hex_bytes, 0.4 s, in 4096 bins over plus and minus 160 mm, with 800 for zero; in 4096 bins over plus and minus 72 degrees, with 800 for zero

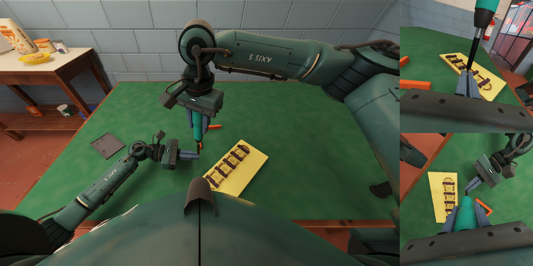R -4 277 277, 0 100 1, -86 0 50, 35. L -14 437 276, 99 15 0, 0 0 -100, 3. Base. Head 0 48. Camera 516, 0 74 67, 100 0 0

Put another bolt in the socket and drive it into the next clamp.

7FB7F8856800800800FDC800800800800800800F1D800800800800800
